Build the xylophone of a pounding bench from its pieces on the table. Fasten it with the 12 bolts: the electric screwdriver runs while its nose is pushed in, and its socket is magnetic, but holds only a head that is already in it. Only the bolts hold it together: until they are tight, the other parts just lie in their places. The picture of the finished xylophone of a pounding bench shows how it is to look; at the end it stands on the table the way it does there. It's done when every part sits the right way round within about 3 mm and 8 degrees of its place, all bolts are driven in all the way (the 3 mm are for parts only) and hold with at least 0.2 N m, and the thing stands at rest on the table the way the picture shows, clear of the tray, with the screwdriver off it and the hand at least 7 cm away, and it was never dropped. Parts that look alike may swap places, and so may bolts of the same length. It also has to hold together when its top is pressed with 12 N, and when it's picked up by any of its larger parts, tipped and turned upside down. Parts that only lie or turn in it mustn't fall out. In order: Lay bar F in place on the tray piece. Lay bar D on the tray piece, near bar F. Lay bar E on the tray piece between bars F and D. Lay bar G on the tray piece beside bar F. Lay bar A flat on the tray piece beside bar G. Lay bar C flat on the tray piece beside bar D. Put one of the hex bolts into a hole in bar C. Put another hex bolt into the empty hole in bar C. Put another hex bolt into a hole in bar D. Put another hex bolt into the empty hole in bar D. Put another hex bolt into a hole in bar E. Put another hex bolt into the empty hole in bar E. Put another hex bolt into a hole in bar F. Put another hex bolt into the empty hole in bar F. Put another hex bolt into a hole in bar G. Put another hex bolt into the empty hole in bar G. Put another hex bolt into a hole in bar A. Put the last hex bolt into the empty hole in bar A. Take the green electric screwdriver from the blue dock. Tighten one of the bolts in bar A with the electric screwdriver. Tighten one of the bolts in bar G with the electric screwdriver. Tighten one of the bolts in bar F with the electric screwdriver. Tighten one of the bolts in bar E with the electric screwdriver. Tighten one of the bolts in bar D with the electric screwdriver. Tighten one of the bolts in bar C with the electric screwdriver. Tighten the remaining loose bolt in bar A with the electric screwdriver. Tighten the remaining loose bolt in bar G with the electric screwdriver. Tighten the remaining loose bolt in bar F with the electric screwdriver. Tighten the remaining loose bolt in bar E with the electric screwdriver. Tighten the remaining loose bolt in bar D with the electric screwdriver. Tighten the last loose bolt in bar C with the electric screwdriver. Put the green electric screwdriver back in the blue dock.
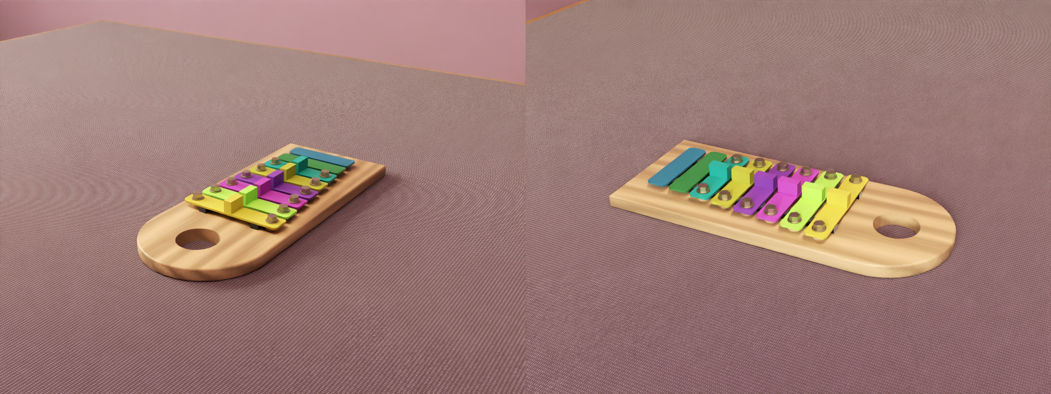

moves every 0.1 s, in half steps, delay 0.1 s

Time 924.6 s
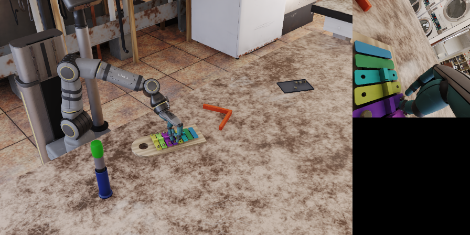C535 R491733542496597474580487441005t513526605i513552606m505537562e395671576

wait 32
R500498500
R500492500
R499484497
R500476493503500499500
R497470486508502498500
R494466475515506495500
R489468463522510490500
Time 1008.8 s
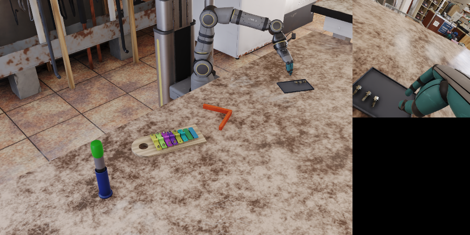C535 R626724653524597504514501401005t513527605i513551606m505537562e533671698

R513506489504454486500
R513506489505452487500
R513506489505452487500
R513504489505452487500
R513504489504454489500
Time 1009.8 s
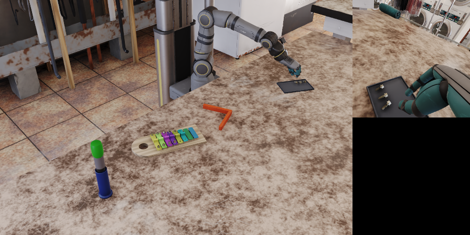C535 R632726650528591530570501429005t513527605i513551606m505537562e533672696

R518504490509452489500
R518504490510452492500
R518504490511452493500
R518504490511452493500e572526466
R518504490511452493500
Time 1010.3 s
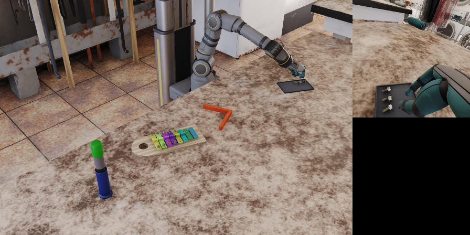C535 R635727649521587544590501456005t513527605i513551606m505537562e543674691

R520506491513452494500
R520506491512452496500
R518506490514452497500
R517506491513452498500
R514506492513456498500
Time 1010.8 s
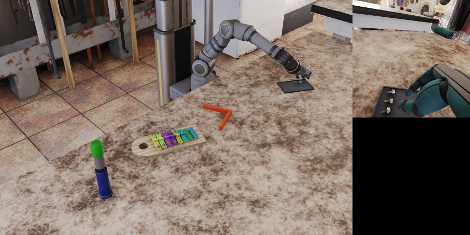C535 R639728647507583556599500488005t513527605i513551606m505537562e557682682

R513506494512462500500
R510504494509472501500
R507504497507480500500
hold
hold
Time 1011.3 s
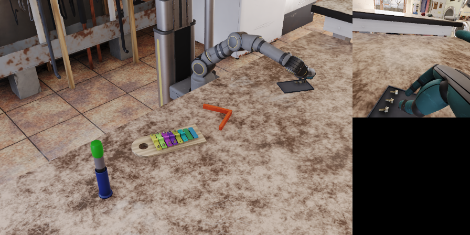C535 R640729646493579561599500512005t513527605i513551606m505537562e567694671

hold
R498498499500500500500
hold
hold
hold
R500500500
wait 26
R500500500503500499500
R501504503510500499500
R500510507520500498500
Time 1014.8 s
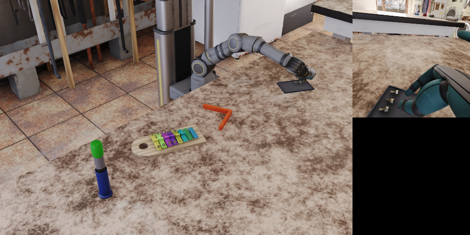C535 R641729646493579561599500512005t513527605i513551606m505537562e567694671

R501518514532500498500
R501524517540500499500
R502526520546500497500
R502528520546500497500
R502528520544500496500
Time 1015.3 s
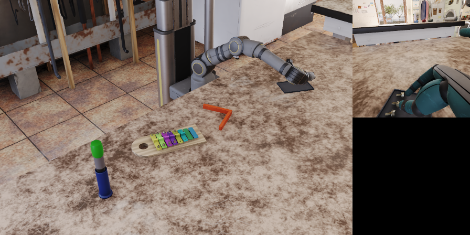C535 R641733650494561579599495512005t513527605i513551606m505537562e568698667

R501530517537498497500
R500530512525498497500
R501526505514498499500
R501518503
R500510500
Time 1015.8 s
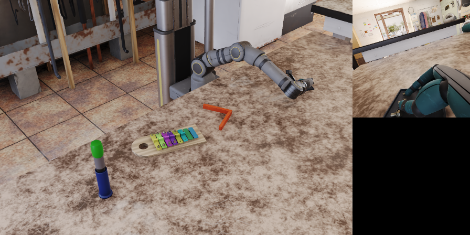C535 R642738653494545589599491511005t513527605i513551606m505537562e569702664

hold
R498502499
hold
hold
hold
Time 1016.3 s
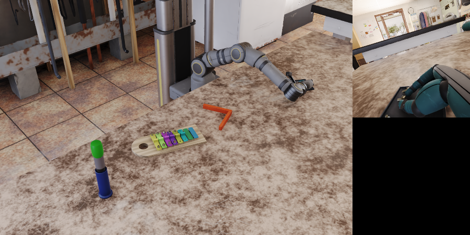C535 R642739653493544590599492511004t513527605i513551606m505537562e569703664

hold
hold
hold
Rt498500500
Rt498500499
Rt498499499
hold
Rt497499500
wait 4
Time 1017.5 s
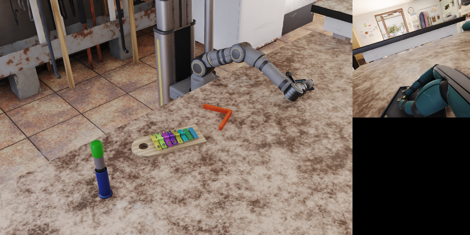C535 R642739653493544590599492511004t513528605i513551606m505537562e569703664

hold
hold
Rt497500501
hold
hold
hold
Rt496499500
hold
hold
Rt496498500
Rt496498499
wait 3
R500500500500502504500
R500498500499502513500
R500496500497500517500
R500496500497500512500
R500498500
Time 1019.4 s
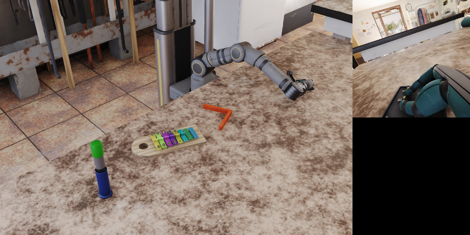C535 R642739653492544590599497511004t511527604i513551606m505537562e569702664

R499500502
Rt499499501
R496500502t500499501
R495500501500506500500
R492500502500516500500
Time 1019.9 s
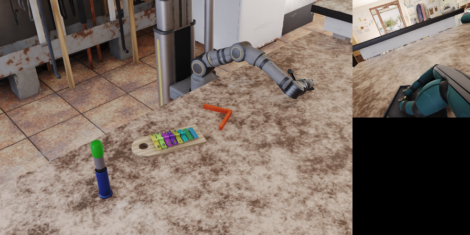C535 R641739654491544589599500510005t511527605i513551606m505537562e569702665

R488498500500526500500t500499501e481454528
R486498501500532500500t500499500
R486498501500526500500
R490496501500516500500t501500500
R496498500t501501500
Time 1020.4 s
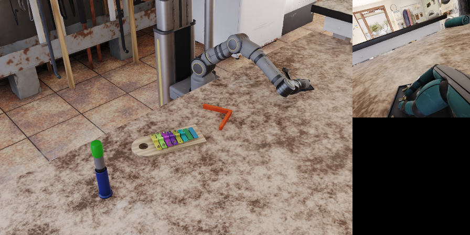C535 R640739654506544590600500494006t512526605i513551606m505537562e566694669

R503500499
R504502498
hold
R501500498
hold
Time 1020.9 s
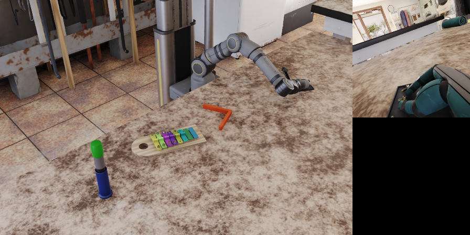C535 R640739654507544590600500492005t512527605i513551606m505537562e565693670

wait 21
R497500501500500493500
R497500501500500481500
R496502500499502478500
hold
hold
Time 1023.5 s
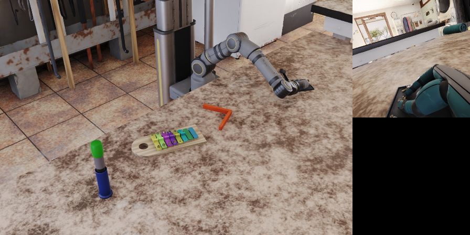C535 R640739654511544589599492491004t513527605i513551606m505537562e564693670

R500500500
Rt498500499
Rt499504500i501496500
Rt499506500i501494500
Rt499505500i501494500
Rt499502499i500497499
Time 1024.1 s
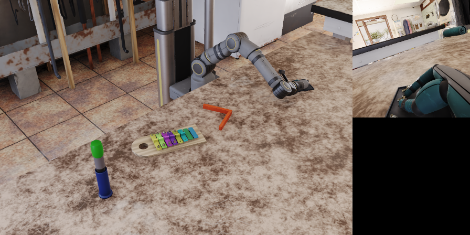C535 R640739654512544589599490491000t514530605i514548606m505537562e564693670

Rm500500499
hold
Rm500500498
hold
hold
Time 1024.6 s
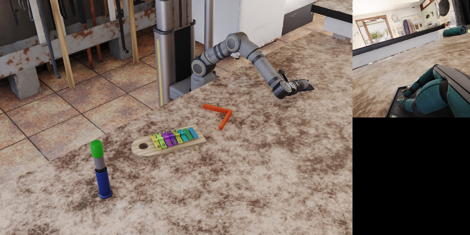C535 R640739654512544589599490491000t514529605i513548606m505537560e564693670

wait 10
R500496500498500499500
R500492500492500502500
R499488502481502505500
R501486503471504510500
R500484504462504512500
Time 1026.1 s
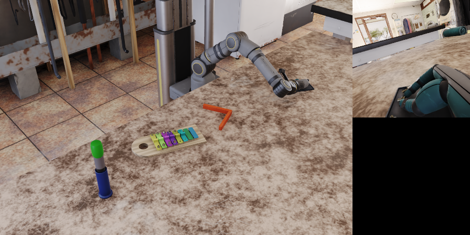C535 R640738654512549586599491491000t513529605i513548606m505537560e563690672

R500484504459504515500
R500484504456504516500
R500484504455502513500
R500486504453502509500
R500488504452500506500
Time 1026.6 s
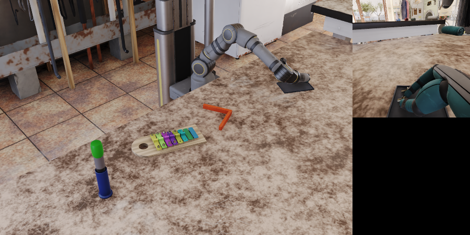C535 R640736655508573568600498490000t513529605i513548606m505537560e559683680

R500490504453500505500t501502499
R500492504453500505500
R500492504453500505500
R500492504454500503500
R500494504459500503500t500502500
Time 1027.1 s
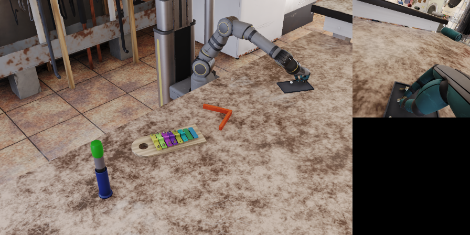C535 R640736655505590543600499490000t513529604i513548606m505537560e555679687

R500496504468500502500
R500502504
R501504503490500501500
R501506503
R499504502
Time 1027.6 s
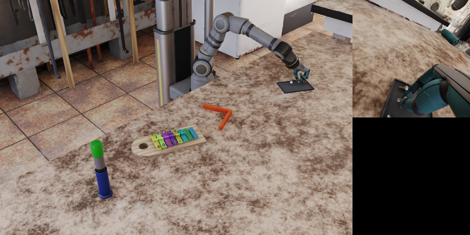C535 R640736655504597524600498491000t513529605i513548606m505537560e551677691

hold
hold
hold
hold
hold
hold
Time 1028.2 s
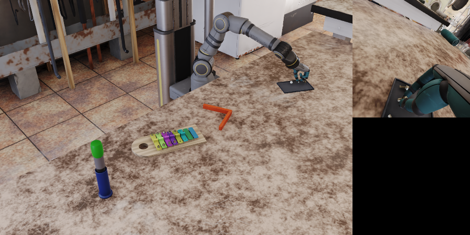C535 R640736656504597523600498491000t513529605i513548605m505537560e551677691

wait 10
R499498497
R499492497
R496484495
R491472492501502498500
R484462488
R473456479500504500500
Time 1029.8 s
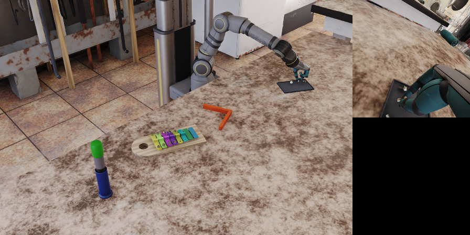C535 R639733655504597523600498491000t513529605i513548605m505537560e550676691

R463456473500506500500
R450460463500508500500
R441466458502510501500
R433474453500510500500
R428484450500510500500
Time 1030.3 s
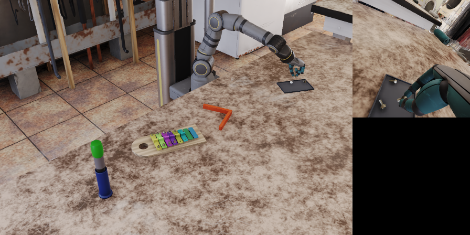C535 R629725648506597523599498485000t513529605i513548605m505537560e543674691

R426492449500510500500
R425496446500512500500
R423498445502512501500
R423500445502512501500
R424498443500512500500
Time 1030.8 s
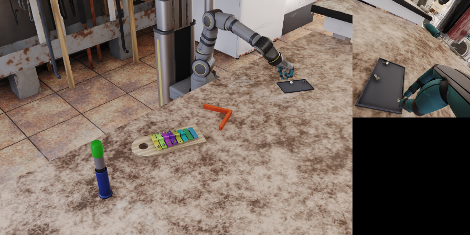C535 R614724637508597523597498477000t513529605i513548605m505537560e537673691

R425498446500512500500
R423500445499512502500
R423500445499512502500
R424500443500512500500
R424500443500510500500
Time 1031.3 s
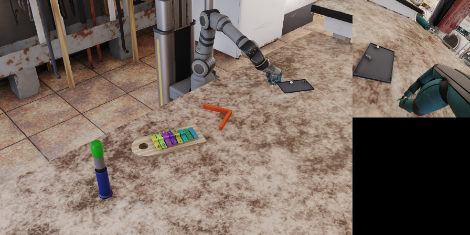C535 R599723626510597522595498469000t513529605i513548605m505537560e534672691

R424500443500510500500
R423500445502512501500
R423500445502512501500
R423502445499512502500
R423500445499512502500e516506477
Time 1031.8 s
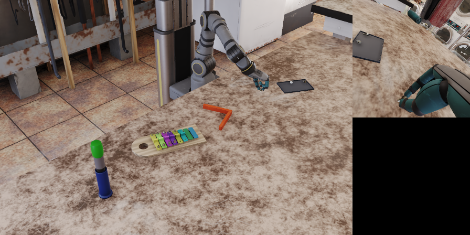C535 R583724615511597522592498461000t513529605i513548605m505537560e534673688

R423500445500512500500
R424500443500512500500
R424500443500512500500
R424500443500512500500
R423500445500512500500
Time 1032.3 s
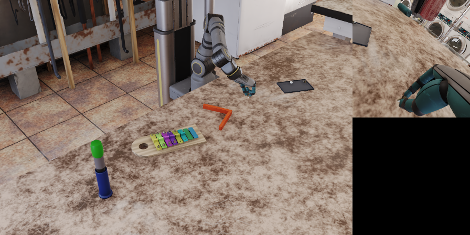C535 R568723603513597520589498454000t513529605i513548605m505537560e538675681

R423500445499512502500
R425502446499512502500
R426502444500510500500
R426504444500512500500
R427506447500512500500
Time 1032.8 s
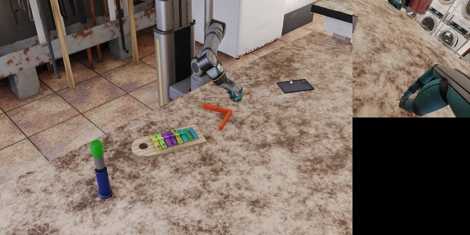C535 R552724592515597519585498447000t513529605i513548605m505537560e539680671

R430508449500512500500
R436510455500510500500
R446510461500508500500
R459510471
R471508478500504500500
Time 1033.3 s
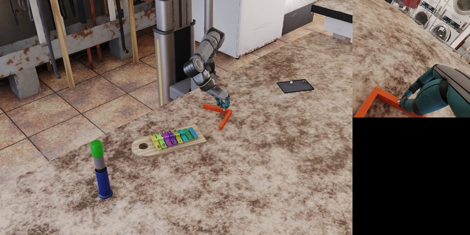C535 R541725584516597519581498441000t513529605i513548605m505537560e536684662

R482504487
hold
hold
hold
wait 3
B500497500
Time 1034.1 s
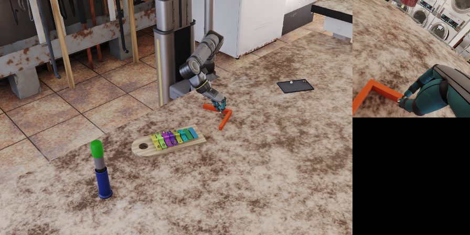C535 R538726582516597518580498440000t513529605i513548605m505537560e535686659

B500487500
B501474500
B502461500
B502451500
B502443500
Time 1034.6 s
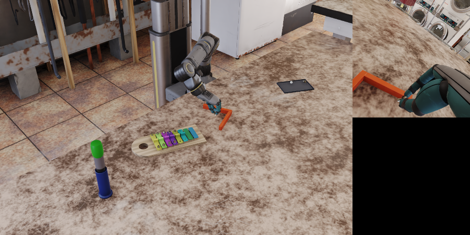C535 R529726573516597518580498440000t513529605i513548605m505537560e523686649

B502439500
B502438500
B502440500
R500500500 B502445500
B501454500
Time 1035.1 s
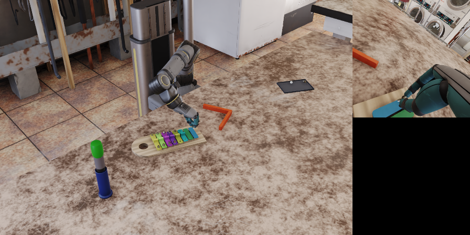C535 R507726553516597518580498440000t513529605i513548605m505537560e504686631

B501465500
B501478500
hold
hold
hold
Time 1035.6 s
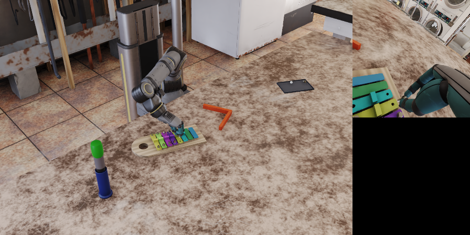C535 R495726542516597519580498440000t513529605i513548605m505537560e492686620

hold
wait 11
R500500500
R502502501
R501506503
R501508503
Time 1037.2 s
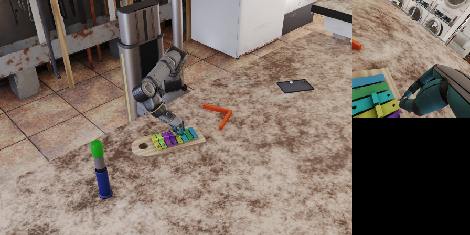C535 R496726542516597518580498440000t513529605i513548605m505537560e493686620

R501508503
R501508503499500502500
hold
hold
hold
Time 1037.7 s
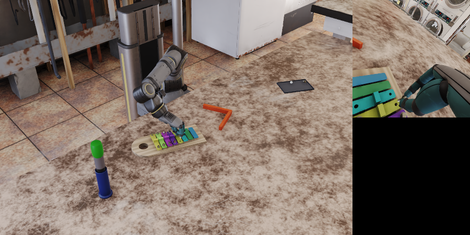C535 R496728543516597518580498440000t513529605i513548605m505537560e493686621

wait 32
R500502500
R500506500501500498500
R501510498
R499512497502500497500
R499512497
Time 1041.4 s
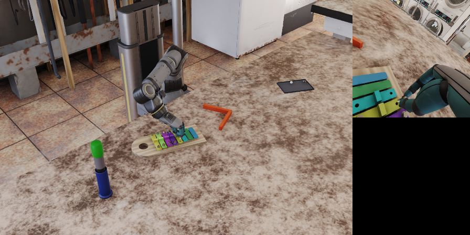C535 R496729543516597518580498440000t513529605i513548605m505537560e493686620

R499512497502500497500
R499510497
R499508497
R500506500
R500504500
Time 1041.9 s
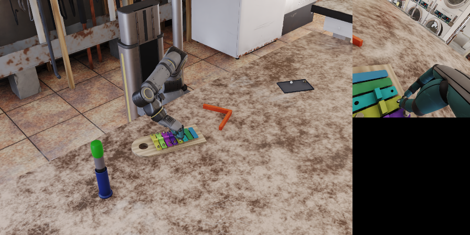C535 R496731542518596519580497440000t513529605i513548605m505537560e493687619

hold
R499502497
R499502497499502502500
R498500499495500504500
R502498501489500510500
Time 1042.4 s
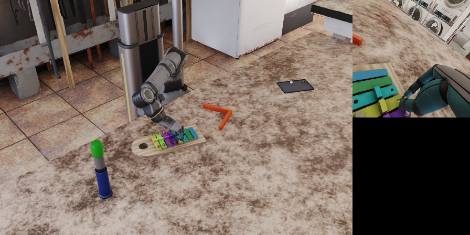C535 R495732542517597518580497440000t513529605i513548605m505537560e493686620

R504498505479500515500
R507498509472500520500
R507498511468500523500
R507498511467500524500
R509500512466500526500
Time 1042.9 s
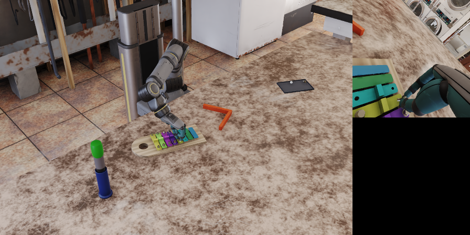C535 R496732543504600501580497440000t513529605i513548605m505537560e495680630

R509500512467500524500
R510502511470500524500
R507502509478500517500
R504502505487500511500
hold
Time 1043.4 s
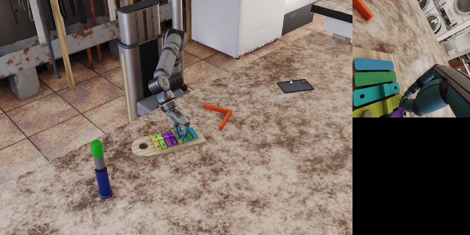C535 R497732545490598482581497441000t513529605i513548605m505537560e493674642

hold
hold
hold
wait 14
R501500498504500500500
R500500496511500502500
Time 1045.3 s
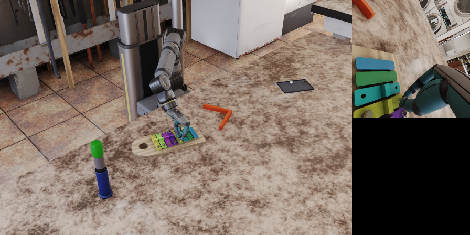C535 R497732545489598481581497441000t513529605i513548605m505537560e492674643

R501502494516500500500
R500502493519500500500
R500504496516500500500
R499504497512500500500
hold
